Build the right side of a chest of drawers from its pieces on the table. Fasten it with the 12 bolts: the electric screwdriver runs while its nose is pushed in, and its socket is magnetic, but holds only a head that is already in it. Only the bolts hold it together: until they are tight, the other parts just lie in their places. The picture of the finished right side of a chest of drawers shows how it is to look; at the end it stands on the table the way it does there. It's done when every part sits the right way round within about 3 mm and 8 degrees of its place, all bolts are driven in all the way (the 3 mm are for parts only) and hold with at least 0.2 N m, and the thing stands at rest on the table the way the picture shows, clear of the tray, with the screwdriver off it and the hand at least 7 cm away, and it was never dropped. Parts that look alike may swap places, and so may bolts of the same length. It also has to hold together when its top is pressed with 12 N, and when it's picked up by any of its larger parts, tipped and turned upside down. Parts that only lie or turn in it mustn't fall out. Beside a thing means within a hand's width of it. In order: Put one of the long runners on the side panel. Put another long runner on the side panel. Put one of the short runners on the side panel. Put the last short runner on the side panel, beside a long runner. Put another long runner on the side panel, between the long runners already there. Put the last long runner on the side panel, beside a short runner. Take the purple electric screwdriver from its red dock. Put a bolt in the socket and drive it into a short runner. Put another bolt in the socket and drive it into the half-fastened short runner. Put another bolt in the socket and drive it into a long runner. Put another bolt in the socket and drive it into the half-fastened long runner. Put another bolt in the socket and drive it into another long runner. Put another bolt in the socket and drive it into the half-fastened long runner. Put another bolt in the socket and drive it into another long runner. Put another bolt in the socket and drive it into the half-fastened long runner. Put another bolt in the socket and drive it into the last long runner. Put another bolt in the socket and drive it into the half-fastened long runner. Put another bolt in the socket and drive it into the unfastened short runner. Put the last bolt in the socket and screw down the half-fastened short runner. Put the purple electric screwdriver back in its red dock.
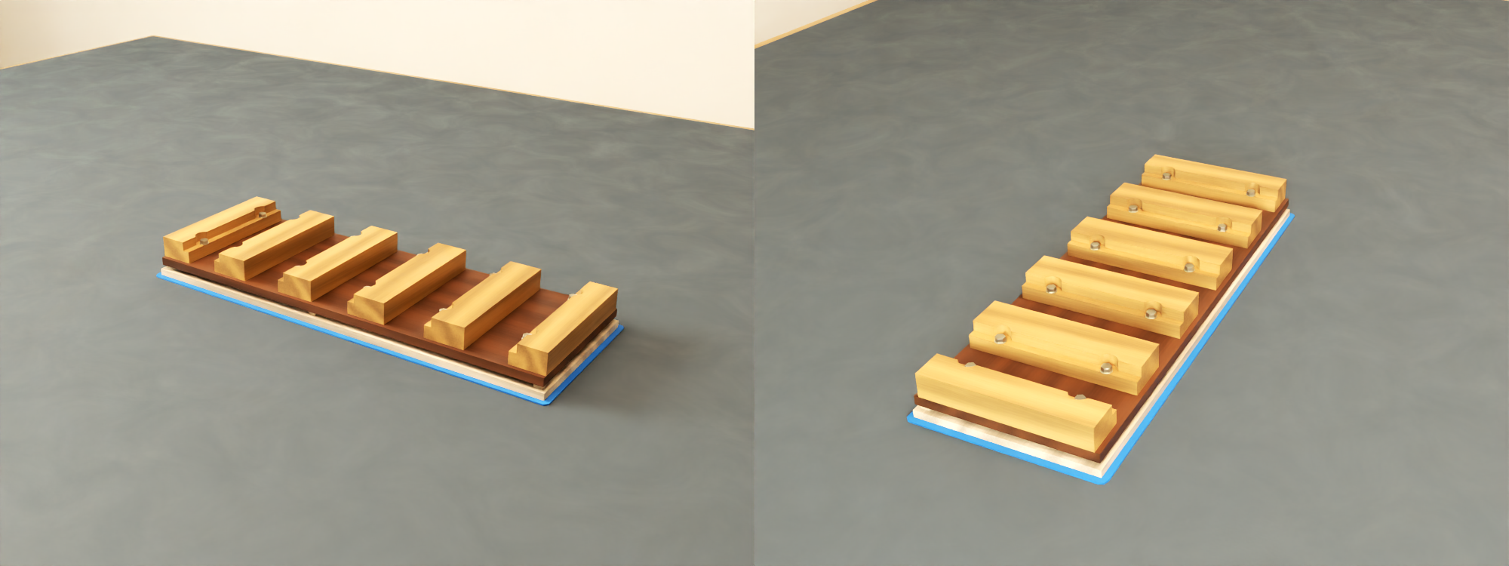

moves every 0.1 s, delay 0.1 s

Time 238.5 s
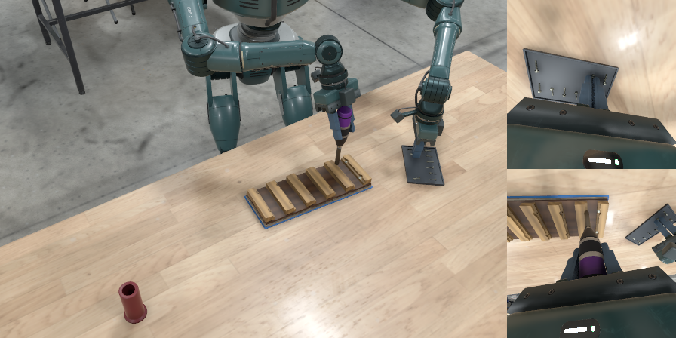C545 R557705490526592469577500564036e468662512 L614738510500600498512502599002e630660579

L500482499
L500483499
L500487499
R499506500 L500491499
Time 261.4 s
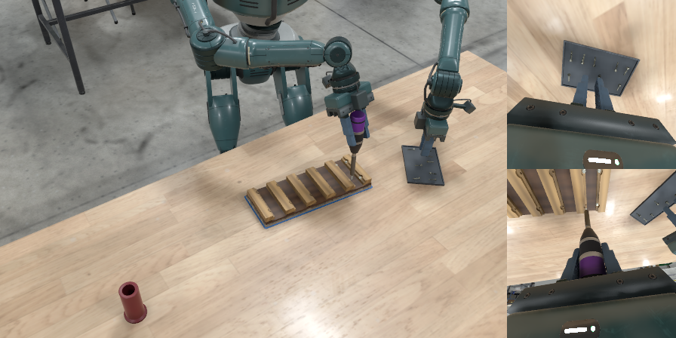C545 R563698477529588462579500561036e473658513 L614730504500600500491500400014e628642572

L489500523
L493500514500499500500
L497500507
hold
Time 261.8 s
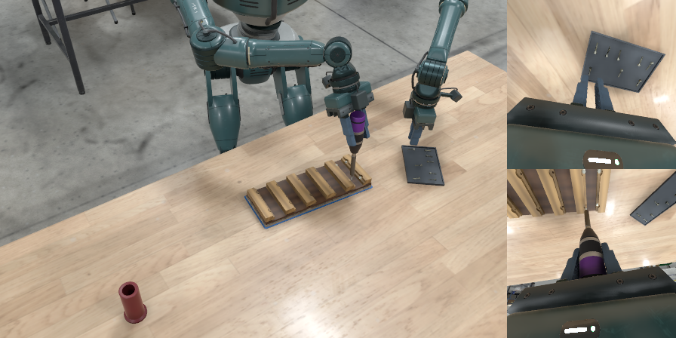C545 R563698477529588462579500561036e473658513 L609730514500600499494499400014e632641579

hold
hold
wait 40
L500500496
L500500490
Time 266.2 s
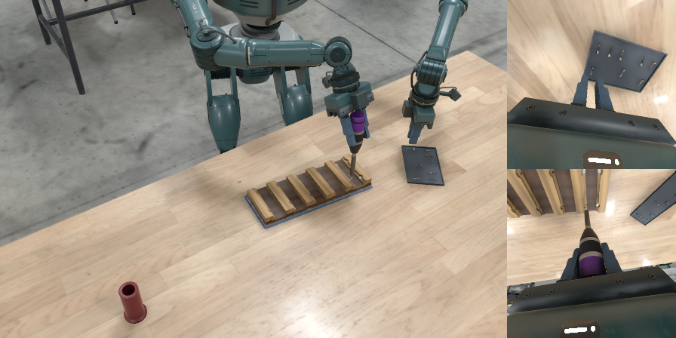C545 R563698477529588462579500561036e473658513 L609730515500600500495500400014e632641579

L501500482
L502499474
L503499470500499500500
L503500471
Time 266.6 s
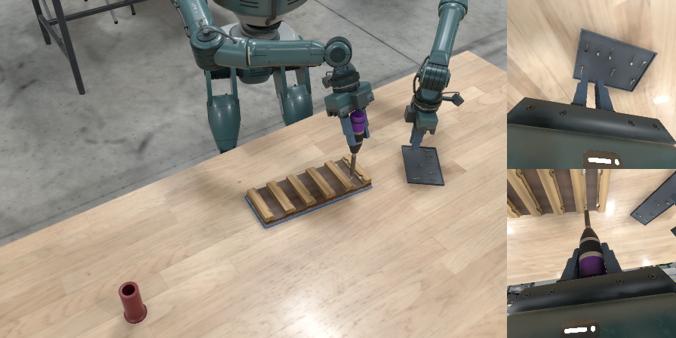C545 R563698477529588462579500561036e473658513 L610730508500600500495500400014e629642574

L503501479
L501501489
L501500496500500500500
hold
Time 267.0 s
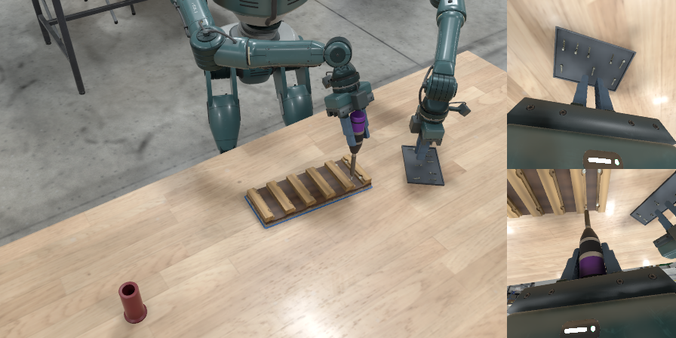C545 R563698477529588462579500561036e473658513 L611730499500600500495500400014e624644567

hold
hold
hold
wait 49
R500500501 L500502500500500500497
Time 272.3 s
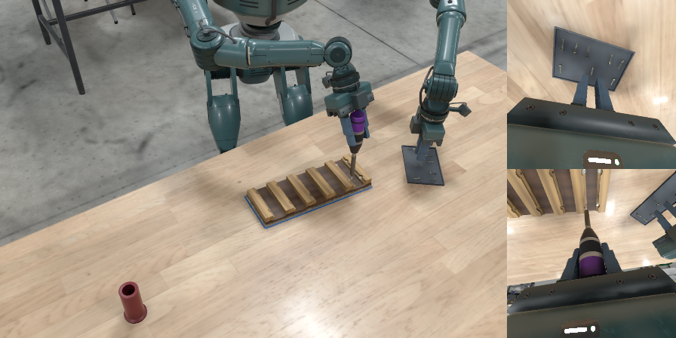C545 R563698477529588462579500561036e473658513 L611730498500600500495500400014e624644567

R499504501 L500509500500501500500
R499507502 L499516500
R499506501 L498520500500501500500
R499503501 L499518500
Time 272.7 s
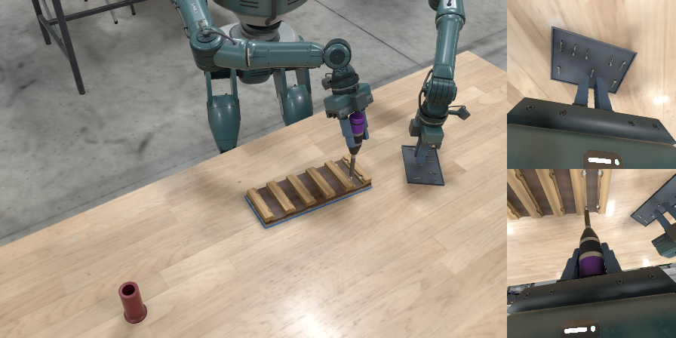C545 R563700477529588462579500561036e473659514 L611733498500600500495500400011e624646566

L500512501
R499500501 L500506500500500500503
L500503500
R499500501 L500501500500500500497
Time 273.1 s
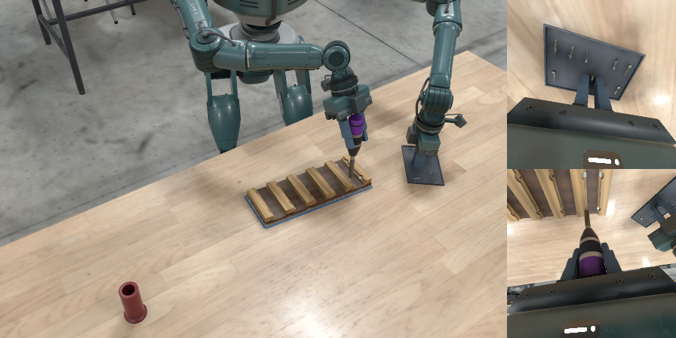C545 R563701478529588462579500561036e473659513 L610739498500600500494500400014e623649565

hold
R500501499502500501500
R502501497503500503500
R504500495504500504500
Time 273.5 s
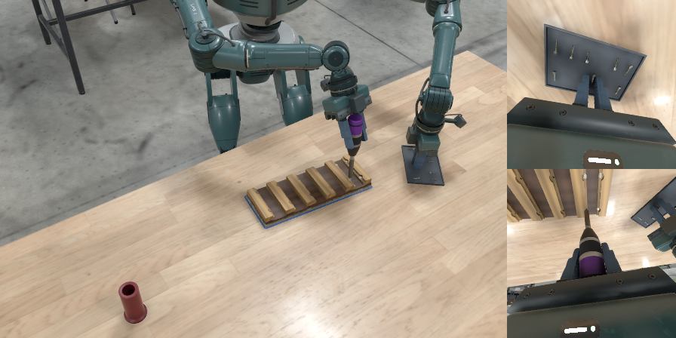C545 R563701478529588463579500561036e473659514 L610739498500600501494501400011e623649565

R504500495504500504500 L500501499
R503500496504500503500
hold
R500499499
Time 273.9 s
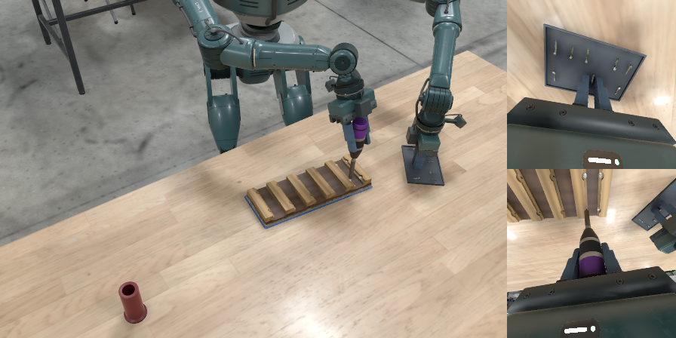C545 R564702476525592468579500561036e478658515 L610739498500600501494501400011e623649565

hold
hold
hold
hold
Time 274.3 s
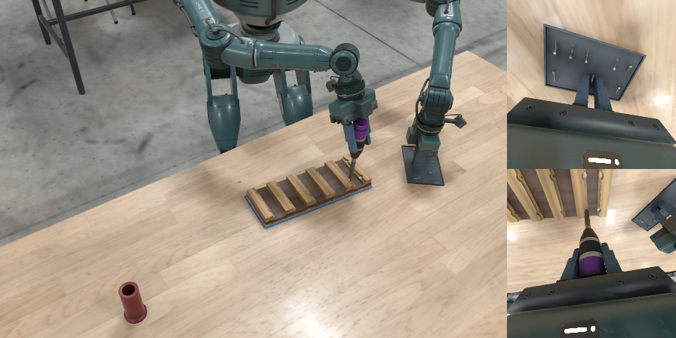C545 R564702475525592469579500561036e479658515 L610739498500600501494501400011e623649564

hold
L500501499499500500497
R500500500
R500502500 L500501499499500500497
R500503500
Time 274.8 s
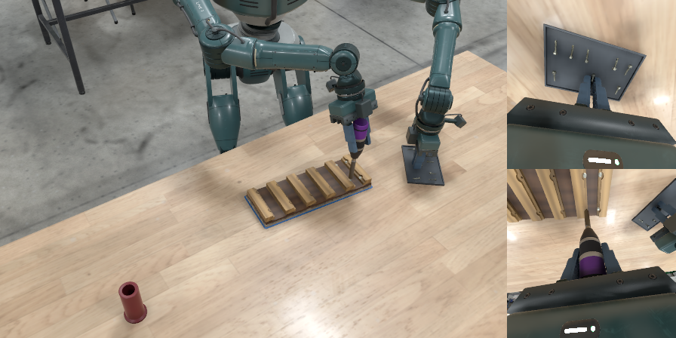C545 R564702476525592469579500561036e479658515 L610739498500600500494500400003e623649565

R500503500
R500503500
R500503500
R500504500
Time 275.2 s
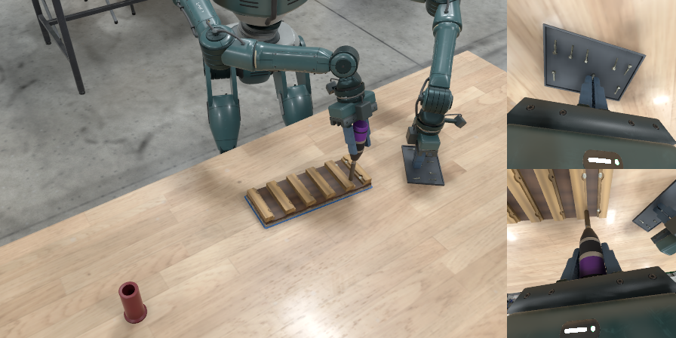C545 R565703475525592469579500561036e479658515 L610739498500600500494500400002e623649565

R499505500
R499506500
R500507500
R500508500500500501500
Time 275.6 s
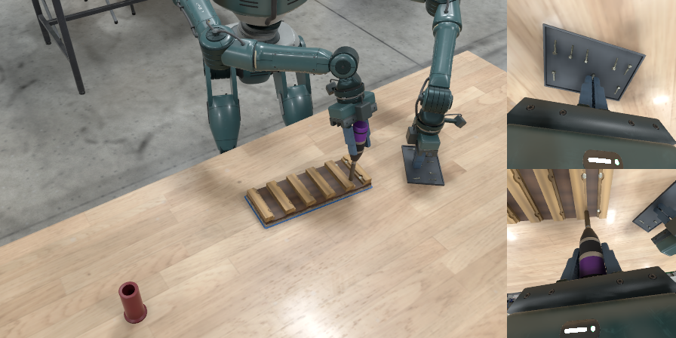C545 R565704476525592469579500561036e479659515 L610739498500600500494500400002e623649565

hold
hold
hold
L500499500
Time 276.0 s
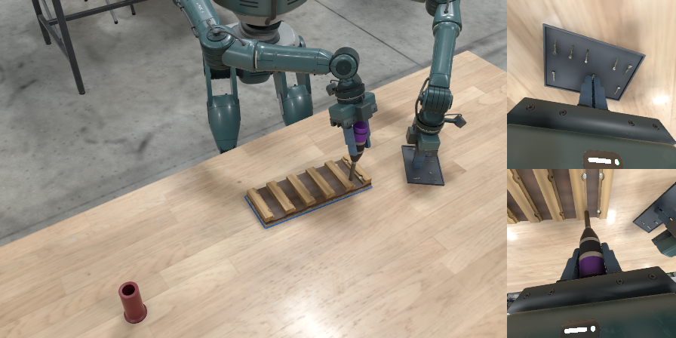C545 R565704476525592468579500562036e479659516 L610739498500600500494500400002e623649565

R499506500 L500495500
L499489500500501501500
L498483499500502501500
L495481498500507504500
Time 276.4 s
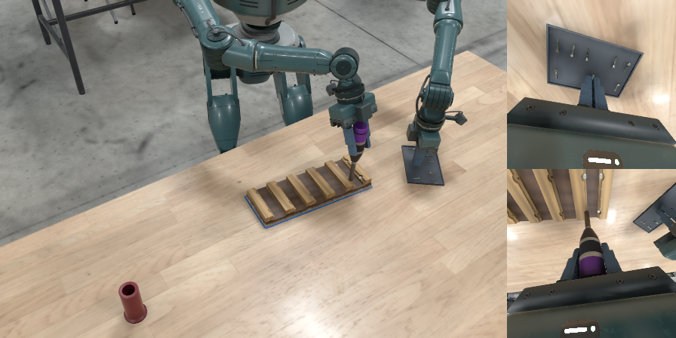C545 R565705476525591468579500562036e479659516 L610736499499600500493500400002e623648565

L492481498499513507500
R499506499 L487486499497521511500
L482490500494529514500
L478494501492533516500
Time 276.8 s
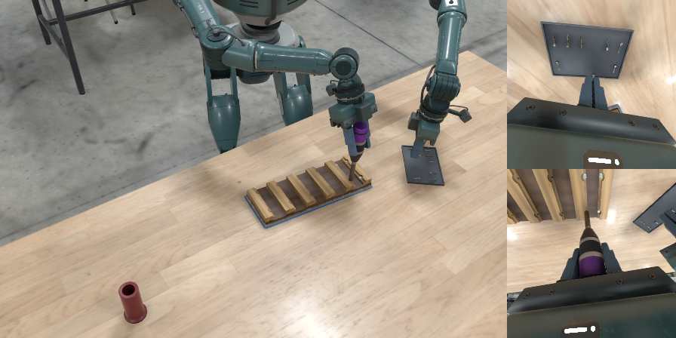C545 R565705476525592468579500562036e479659516 L606728498488599498471494405002e625646568

L476495500490535516500
R500506499 L475494499487535517500
L477494499484535517500
L478494500481534517500
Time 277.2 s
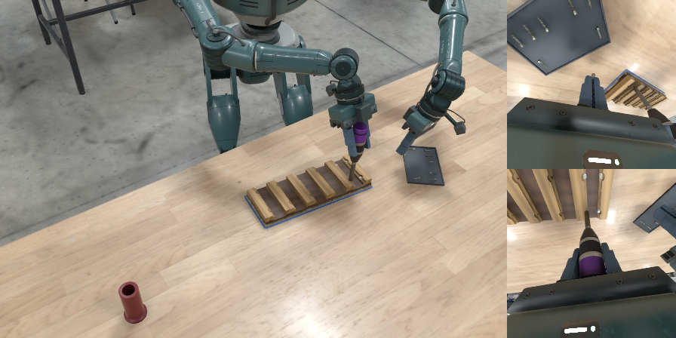C545 R565705475525592469579500562036e479659516 L596725499463593494433469432002e628650572

L477494500479533516500
L476494499477531515500
R499506500 L476494499475530515500
L477494500473529515500
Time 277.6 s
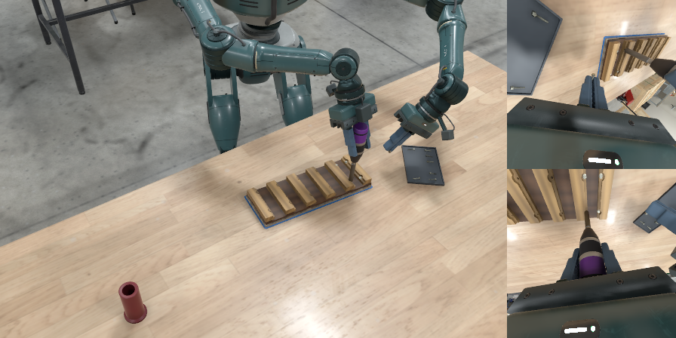C545 R565705475525592469579500562036e479659516 L586723499440580490422440482002e629657575

L478493500472527515500
L478492500470525515500
R500506500 L478492500468523515500
L478492500466521514500e497519503
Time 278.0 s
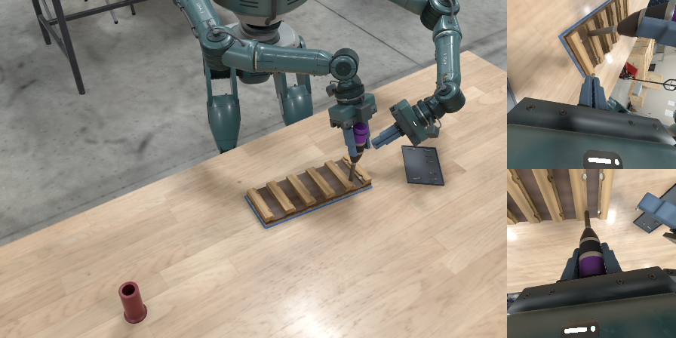C545 R565705476525592468579500562036e479659516 L577720500421560487440429538002e628666577

L479492500465518514500
R499506500 L479492499464516514500
L479491499463514514500
L479491500463512513500
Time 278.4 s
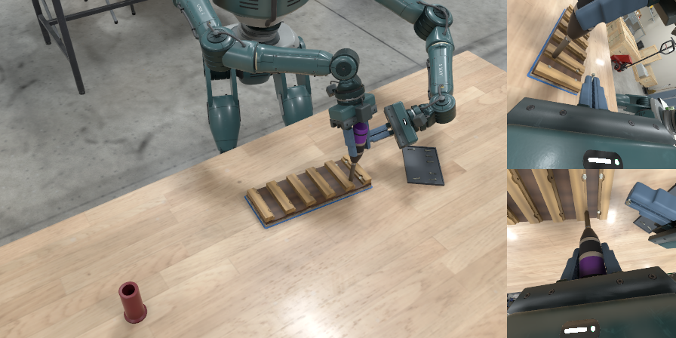C545 R565705476524592468579500562036e479660516 L569716500408536485468451581002e626674579

L481492500465509512500
L484494500470506510500
R499506501 L488496500476503508500
L493498500485501506500
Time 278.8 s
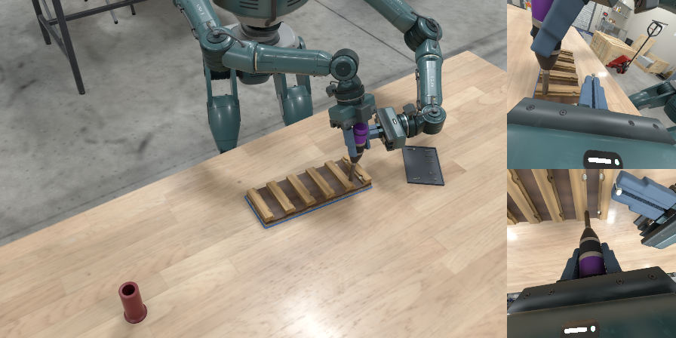C545 R565705476525592468579500562036e479660516 L561714500402514484483491598002e621684579

R500506500 L496499500493501503500
L499500499497501501500
R499506499
hold
